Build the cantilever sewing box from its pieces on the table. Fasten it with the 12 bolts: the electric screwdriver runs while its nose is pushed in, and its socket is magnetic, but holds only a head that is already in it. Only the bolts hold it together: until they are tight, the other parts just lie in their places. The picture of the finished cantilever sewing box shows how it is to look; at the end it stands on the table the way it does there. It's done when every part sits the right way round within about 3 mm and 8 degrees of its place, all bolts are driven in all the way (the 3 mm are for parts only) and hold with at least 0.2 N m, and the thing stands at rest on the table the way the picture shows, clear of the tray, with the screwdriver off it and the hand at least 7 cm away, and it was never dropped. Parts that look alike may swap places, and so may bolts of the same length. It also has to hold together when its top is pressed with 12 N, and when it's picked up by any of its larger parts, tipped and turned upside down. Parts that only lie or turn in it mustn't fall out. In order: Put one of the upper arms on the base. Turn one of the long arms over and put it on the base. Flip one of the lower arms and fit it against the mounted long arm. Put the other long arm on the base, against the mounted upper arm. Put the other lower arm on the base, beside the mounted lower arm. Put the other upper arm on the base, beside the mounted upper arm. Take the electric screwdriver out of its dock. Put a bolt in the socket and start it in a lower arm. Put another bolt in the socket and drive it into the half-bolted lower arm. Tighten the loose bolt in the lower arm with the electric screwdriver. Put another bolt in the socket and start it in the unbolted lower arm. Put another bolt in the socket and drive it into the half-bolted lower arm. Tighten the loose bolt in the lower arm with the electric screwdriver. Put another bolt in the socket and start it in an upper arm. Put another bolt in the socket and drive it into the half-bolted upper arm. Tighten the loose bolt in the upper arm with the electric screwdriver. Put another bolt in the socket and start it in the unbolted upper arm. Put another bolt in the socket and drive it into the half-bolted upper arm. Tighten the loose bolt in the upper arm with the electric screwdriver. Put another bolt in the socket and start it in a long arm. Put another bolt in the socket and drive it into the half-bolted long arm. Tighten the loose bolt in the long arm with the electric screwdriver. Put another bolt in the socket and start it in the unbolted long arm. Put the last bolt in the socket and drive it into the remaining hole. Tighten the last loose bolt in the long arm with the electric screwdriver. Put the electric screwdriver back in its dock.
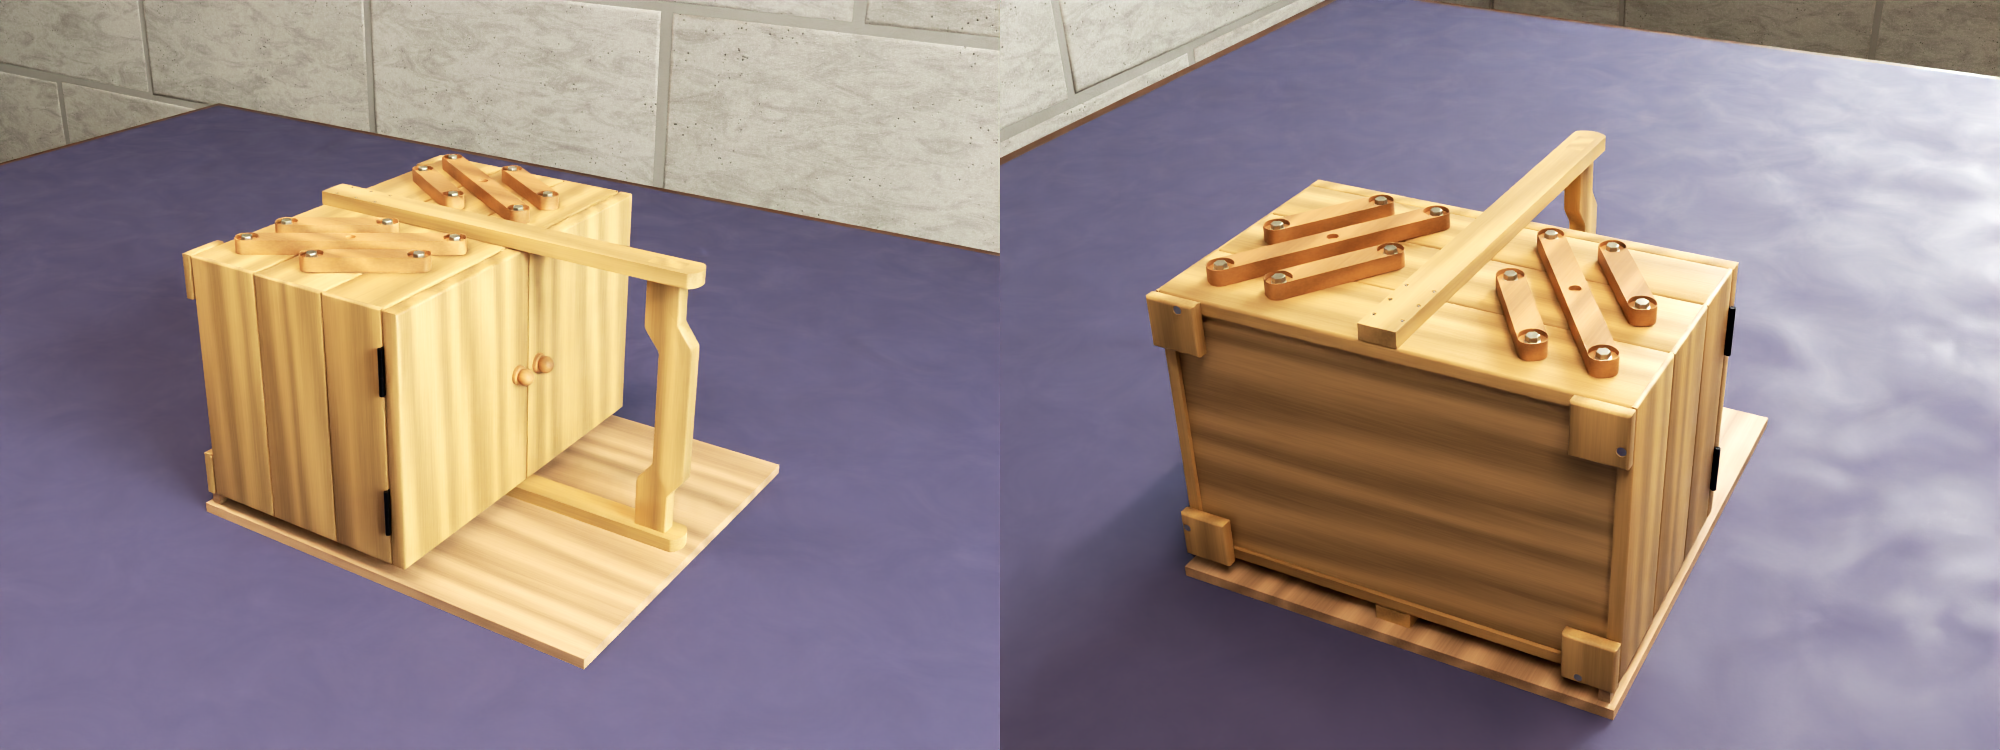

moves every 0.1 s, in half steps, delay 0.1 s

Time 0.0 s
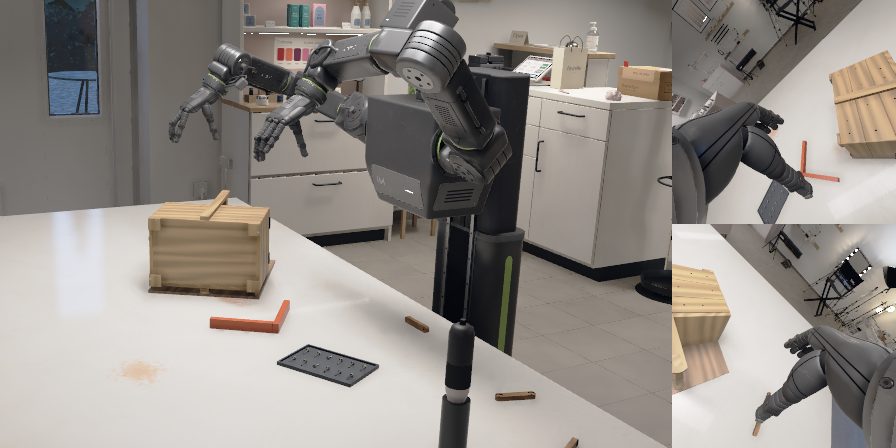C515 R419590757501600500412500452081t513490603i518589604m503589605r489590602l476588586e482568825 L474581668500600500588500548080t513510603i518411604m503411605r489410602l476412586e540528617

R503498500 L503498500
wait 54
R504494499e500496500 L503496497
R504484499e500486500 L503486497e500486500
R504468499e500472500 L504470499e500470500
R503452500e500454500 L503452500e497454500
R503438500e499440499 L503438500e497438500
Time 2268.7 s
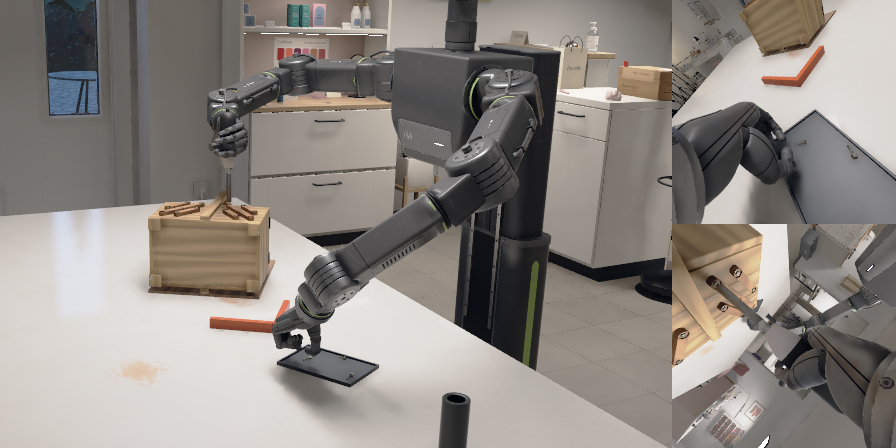C515 R439586697460520411591517463000t513539602i517547604m505528597r489539603l476540591e477555803 L491654595514597518578500438003t514472590i515449592m505464562r492467555l482467550e560572590

L507508510
L508506512500498500500
L508506512500498500500
L507506510
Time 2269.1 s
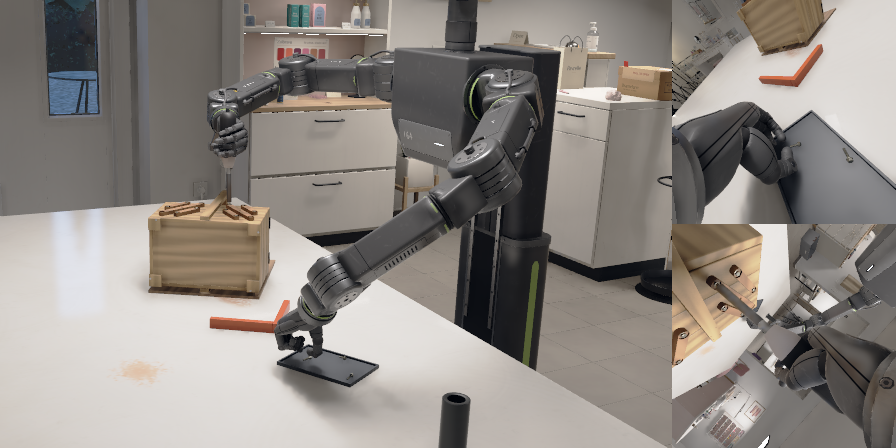C515 R439586697460520411591517463000t513539602i517547604m505528597r489539603l476540591e477555803 L491655597513598518579500439003t514472590i515449592m505464562r492467555l482467550e561572589

L505506509500498500500
L505504506
L504506504500498500500
L504508504
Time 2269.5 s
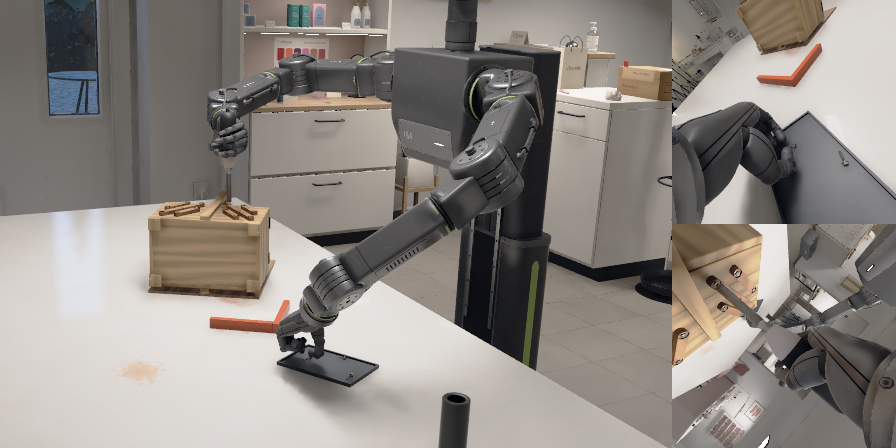C515 R439586697460520411591517463000t513539602i517547604m505528597r489539603l476540591e477555803 L492656598513598518580500440003t514472590i515449592m505464562r492467555l482467550e562572589

L503510503
L503510500
Rl501498499 L503508500
hold
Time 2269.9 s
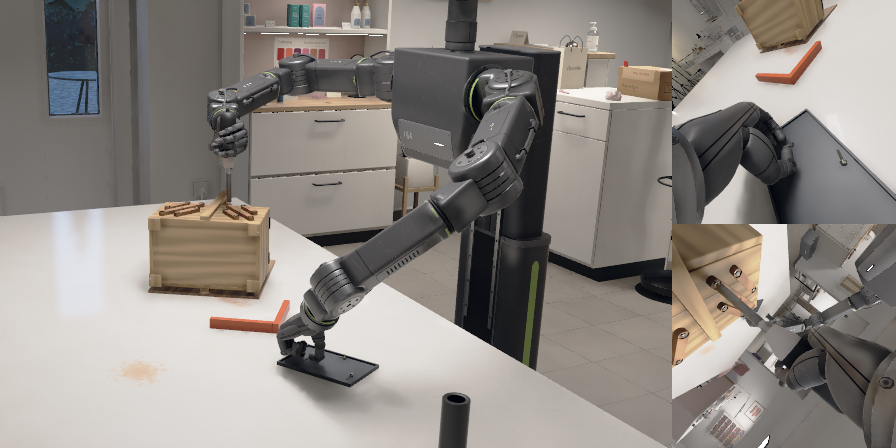C515 R439586697460520411591517463000t513539602i517547604m505528597r489539603l476540591e477555803 L492658598513597518580500440003t514472590i515449592m505464562r492467555l482467550e562573590

L501504501
hold
Rl500499500 L503502500
L503502500
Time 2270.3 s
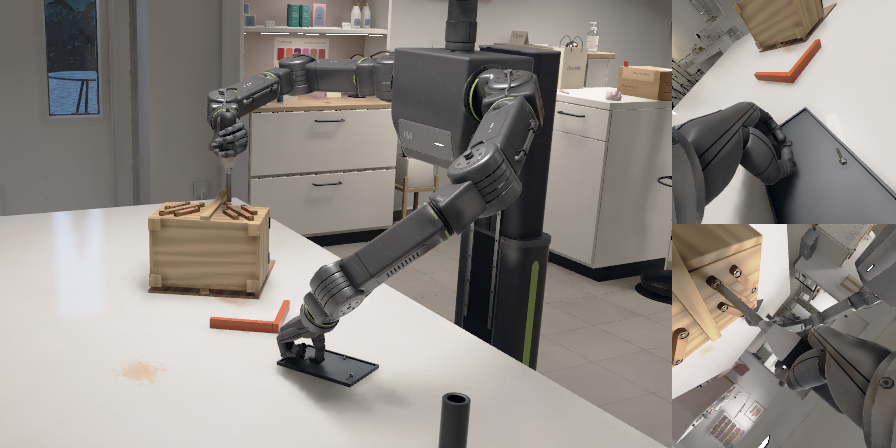C515 R439586697460520411591517463000t513539602i517547604m505528597r489539603l477540591e477555803 L492659598513598518580500440003t514472590i515449592m505464562r492467555l482467550e561574590

hold
L503502500
L503498500
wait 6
L501502501
L501504501t500498500i500502500
Lt500498499i500502499
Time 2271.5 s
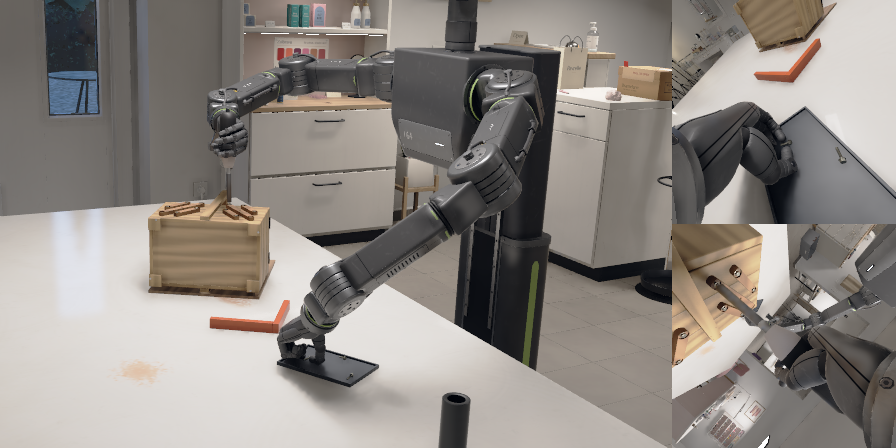C515 R439586697460520411591517463000t513539602i517547604m505528597r489539603l476540591e477555803 L492659598513598518580500440002t515472590i515449591m505464562r492467555l482467550e561574590

Lt501496498i501504498m500500498r500499498l500499498
Lt501495498i501505498m500500497r500500497l501500498
Ll501499498
Lm500500497r500500498l501500498
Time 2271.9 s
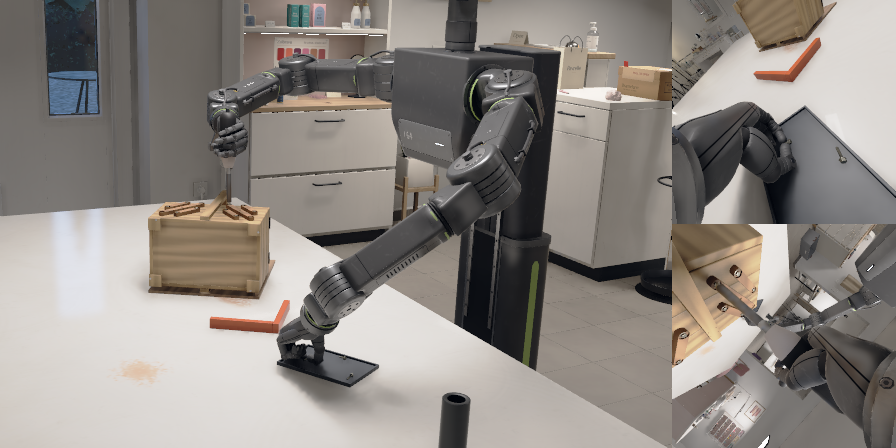C515 R439586697460520411591517463000t513539602i517547604m505528597r489539603l476540591e477555803 L492660598513598518580500440000t516467588i516454589m505464560r492466553l482467548e561574590

Lt500498500r500500498
Li500502500m500500497r500500498l500500498
Lt500497500r500500498l500500498
Li501503499m500500497r500500498
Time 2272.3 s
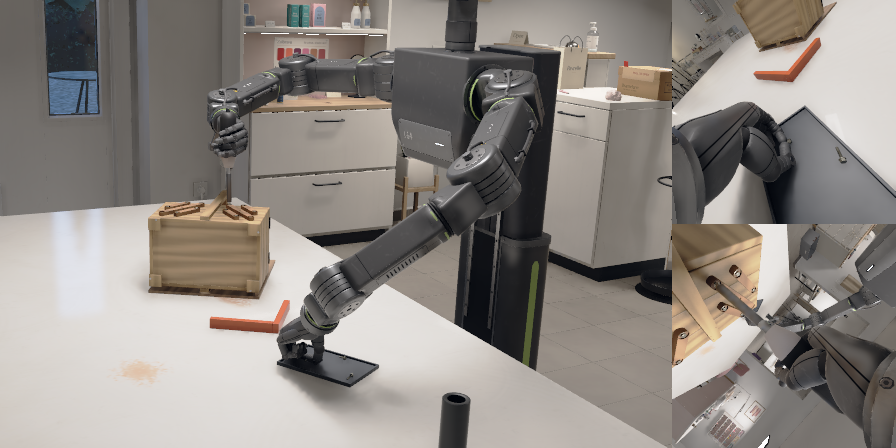C515 R439586697460520411591517463000t513539602i517547604m505528597r489539603l476540591e477555803 L492660598513598518580500440000t515466588i516454590m505463556r492466550l482467545e561574590

Lt500497499i501504499r500500498l500500498
Lt500497499m500500498r500499498
Lm500499498l500499499
hold
Lr499499499l500499499
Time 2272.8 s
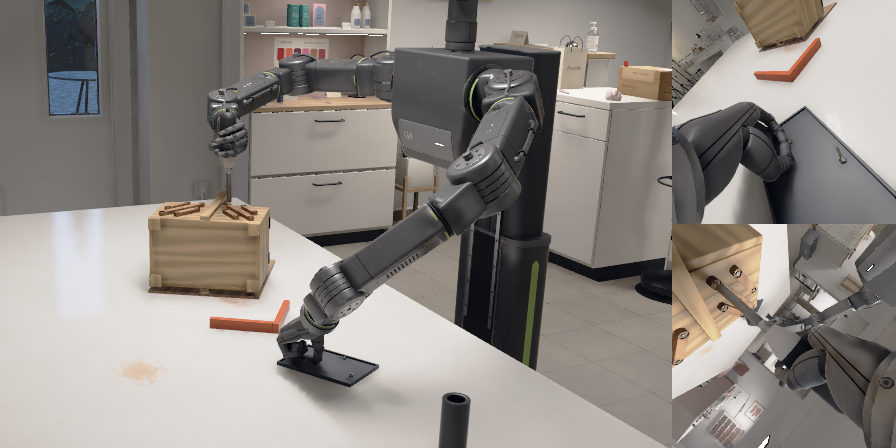C515 R439586697460520411591517463000t513539602i517547604m505528597r489539603l476540591e477555803 L492660598513598518580500440000t515466589i516455590m505462553r492465548l482466543e561574590

hold
L503500500t500496498l500499499
L503496500r500499499
L503490500
L503484500
L501482501i500504498
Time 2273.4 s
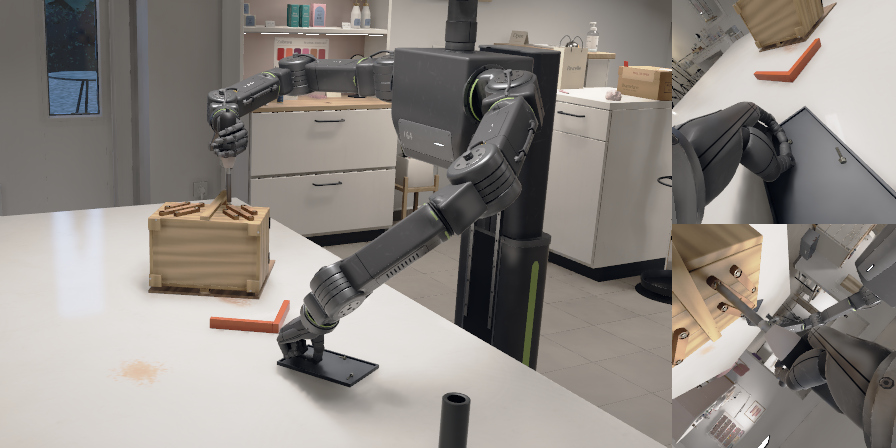C515 R439586697460520411591517463000t513539602i517547604m505528597r489539603l476540591e477555803 L492659598513598518580500440000t515466589i516455591m505462553r492464547l482465542e562573590

L501482501
L501484501t501495498
L503488500
hold
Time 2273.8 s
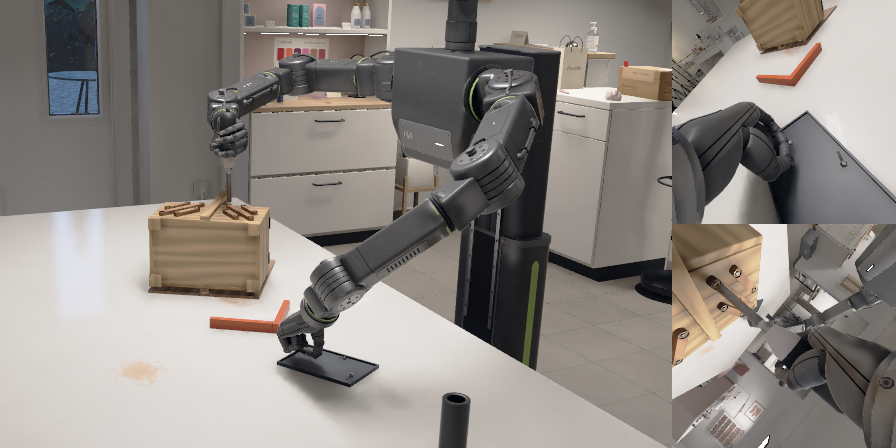C515 R439586697460520411591517463000t513539602i517547604m505528597r489539603l476540591e477555803 L492656598513598518580500440000t515466589i516455591m505462553r492464547l482465542e562572589

Li501505498
hold
hold
hold
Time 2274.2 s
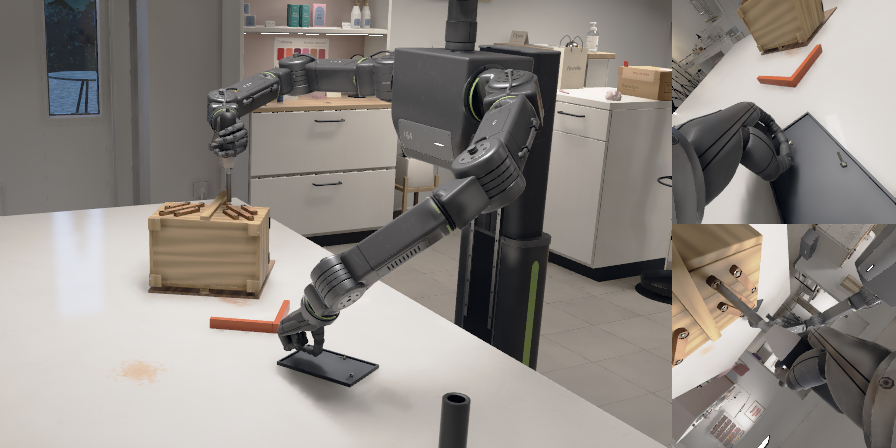C515 R439586697460520411591517463000t513539602i517547604m505528597r489539603l476540591e477555803 L492656598513598518580500440000t515466590i516455591m505462553r492464547l482465542e562572589

hold
hold
hold
hold
hold
hold
Rt498511496
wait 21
Li501504497
hold
hold
Lt501495497
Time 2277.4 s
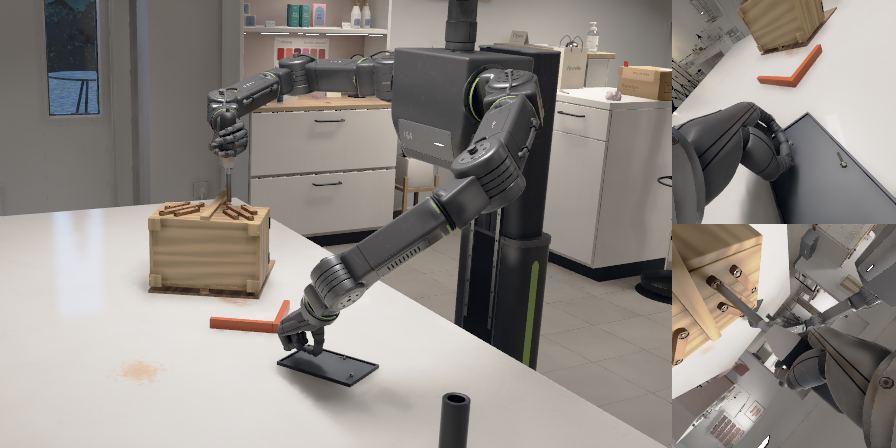C515 R439586697460520411591517463000t513538602i517547604m505528597r489539603l476540591e477555803 L492656598513598518580500440000t515466590i516455591m505462553r492464547l482465542e562572589

hold
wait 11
Lt502495497
hold
hold
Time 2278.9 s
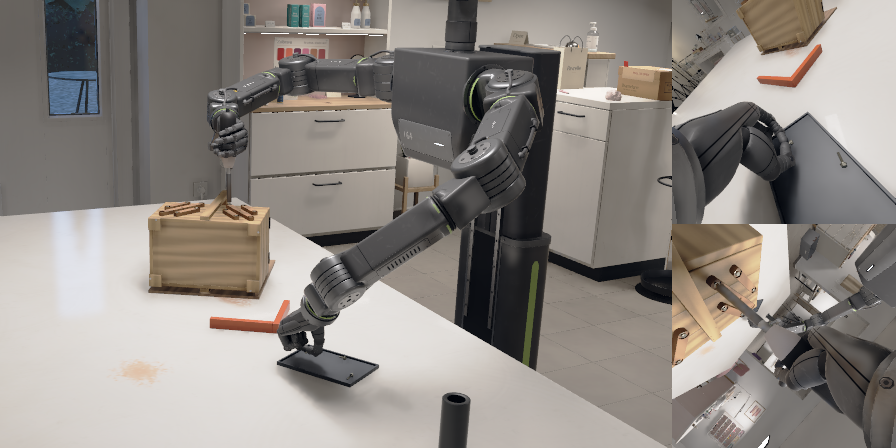C515 R439586697460520411591517463000t513538602i517547604m505528597r489539603l476540591e477555803 L492656598513598518580500440000t516466590i517455591m505462553r492464547l482465542e562572589

Li500504498
hold
hold
hold
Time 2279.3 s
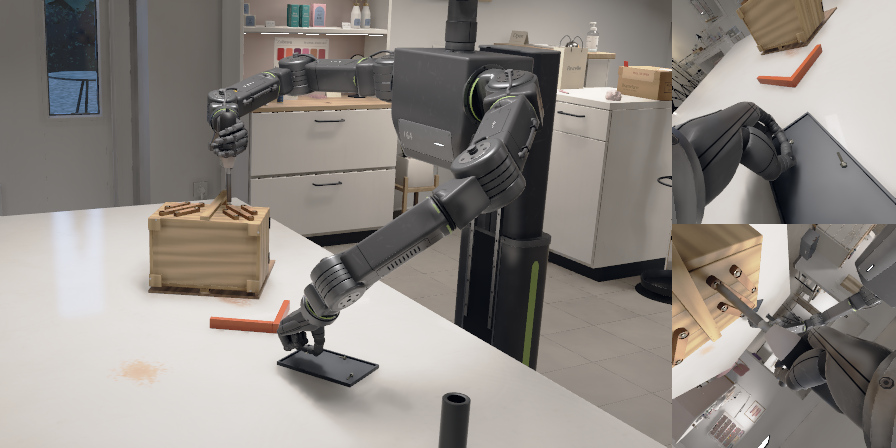C515 R439586697460520411591517463000t513538602i517547604m505528597r489539603l476540591e477555803 L492656598513598518580500440000t517466590i516455591m505462553r492464547l482465542e562572589

hold
hold
Lt500495497
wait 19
Lt499494497
hold
hold
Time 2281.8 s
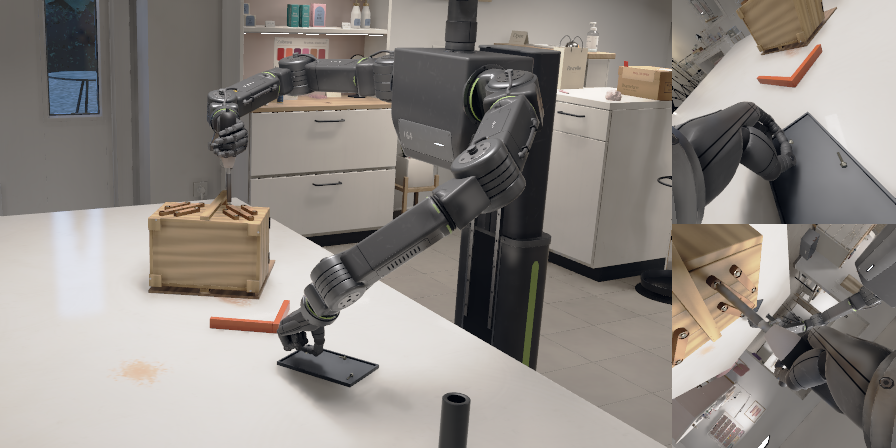C515 R439586697460520411591517463000t513538602i517547604m505528597r489539603l476540591e477555803 L492656598513598518580500440000t516466590i516455591m505462553r492464547l482465542e562572589

hold
hold
hold
hold
hold
hold
hold
hold
hold
hold
hold
hold
hold
hold
hold
hold
hold
hold
hold
hold
hold
hold
hold
Lt500494496
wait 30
Li501503499
hold
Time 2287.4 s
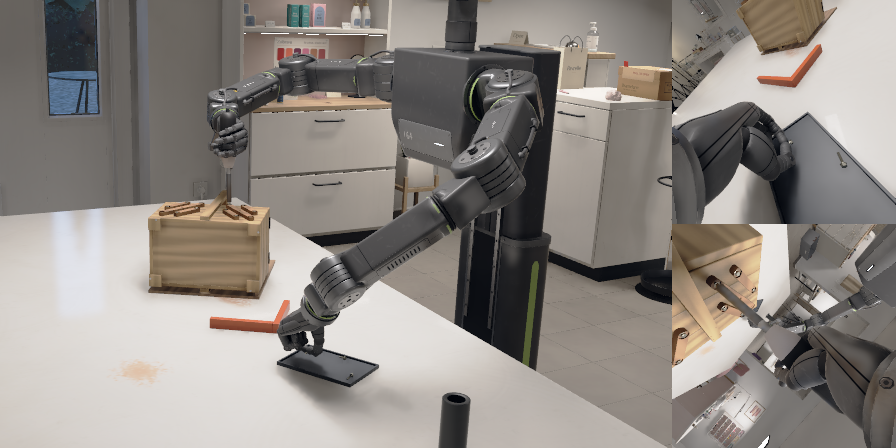C515 R439586697460520411591517463000t513538602i517547604m505528597r489539603l476540591e477555803 L492656598513598518580500440000t515466590i516455591m505462553r492464547l482465542e562572589

hold
Li500504498
hold
hold
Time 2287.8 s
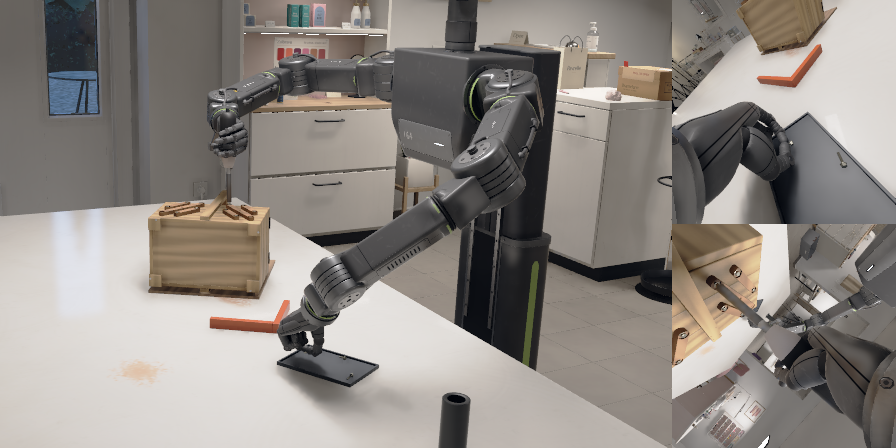C515 R439586697460520411591517463000t513538602i517547604m505528597r489539603l476540591e477555803 L492656598513598518580500440000t514465589i516455592m505462553r492464547l482465542e562572589

hold
hold
hold
hold
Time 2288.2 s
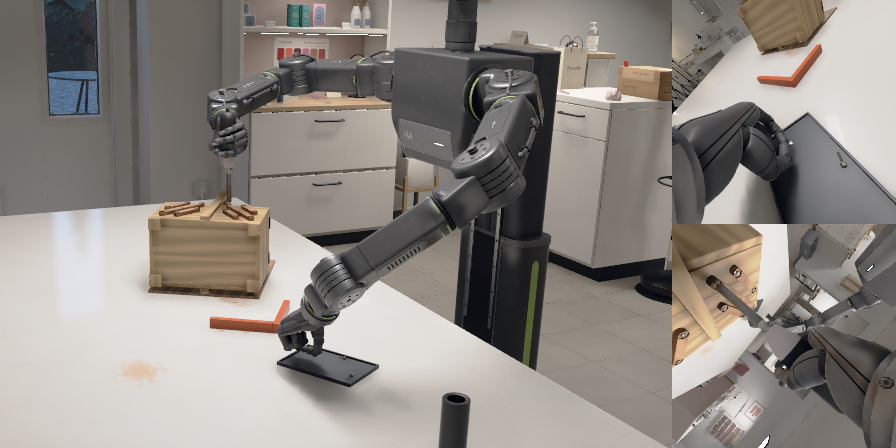C515 R439586697460520411591517463000t513538602i517547604m505528597r489539603l476540591e477555803 L492656598513598518580500440000t514465589i516455592m505462553r492464547l482465542e562572589

Lt502495497
hold
hold
hold
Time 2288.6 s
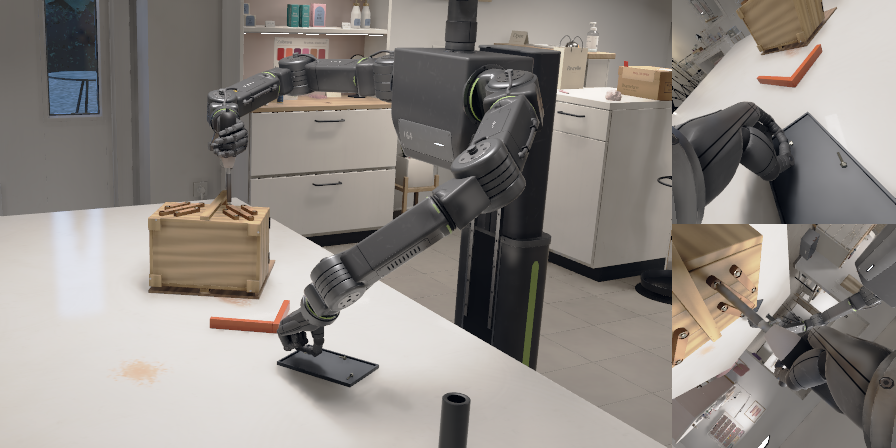C515 R439586697460520411591517463000t513538602i517547604m505528597r489539603l476540591e477555803 L492656598513598518580500440000t515465590i516455592m505462553r492464547l482465542e562572589

hold
hold
hold
hold
Li501505497
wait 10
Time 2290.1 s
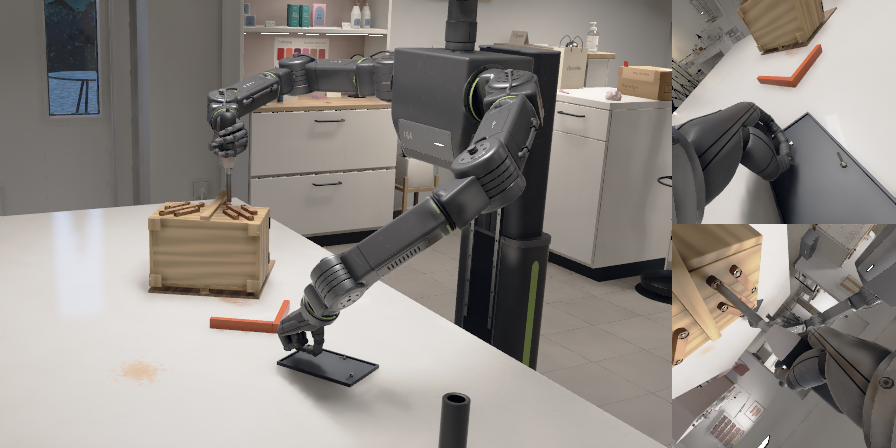C515 R439586697460520411591517463000t513538602i517547604m505528597r489539603l476540591e477555803 L492656598513598518580500440000t515465589i516455592m505462553r492464547l482465542e562572589

hold
hold
hold
Ri500491497
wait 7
Rm501500500 Lt501496498
hold
Rm500499499
Rm500498498
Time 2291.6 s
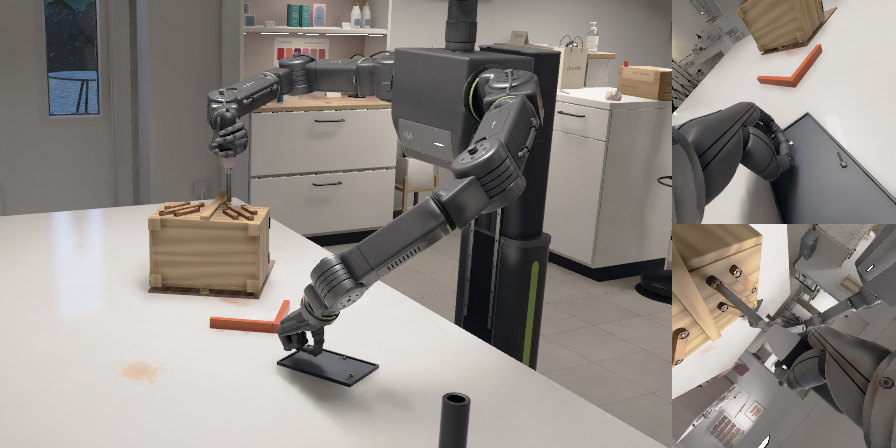C515 R439586697460520411591517463000t513539602i517547604m505528597r489539603l476540591e477555803 L492656598513598518580500440000t515466590i516455592m505462553r492464547l482465542e562572589

hold
Rm500499500 Li501505497
Rl501498499
hold
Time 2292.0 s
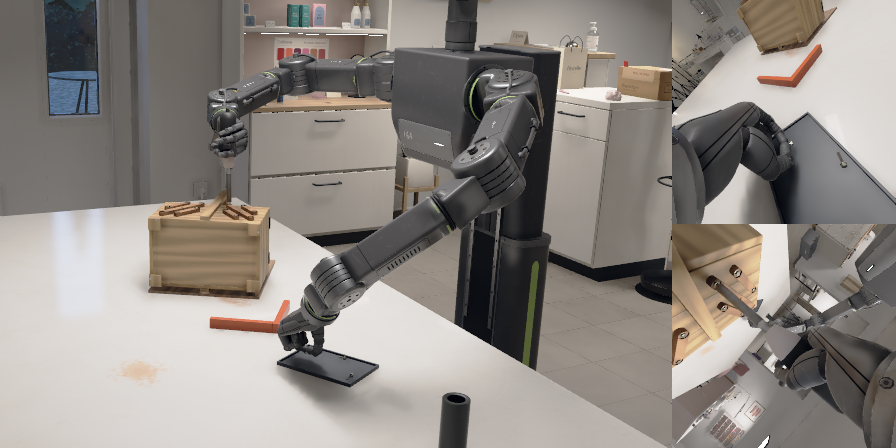C515 R439586697460520411591517463000t513539602i517547604m505528598r489539603l476540591e477555803 L492656598513598518580500440000t515466590i516455592m505463553r492464547l482465542e562572589

Rm500499499
hold
hold
hold
Rl500499500
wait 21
Li501505496
hold
hold
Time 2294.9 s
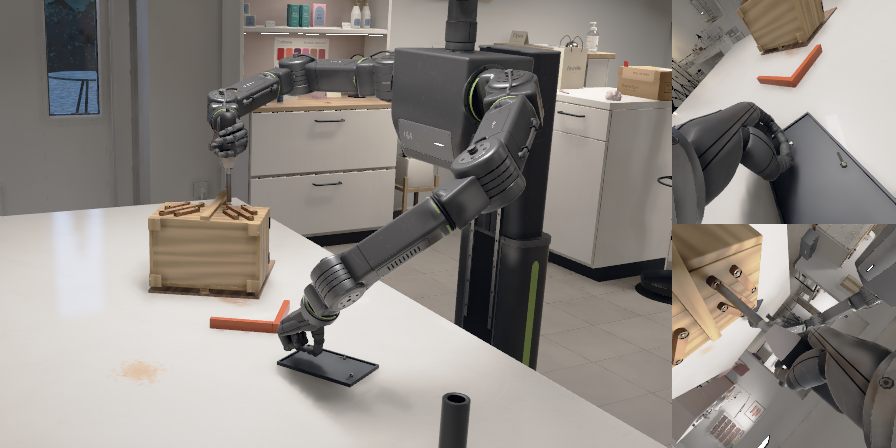C515 R439586697460520411591517463000t513539602i517547604m505528597r489539603l476540591e477555803 L492656598513598518580500440000t515466590i516455591m505463553r492464547l482465542e562572589

Li501505497
hold
hold
hold
Rl501498499
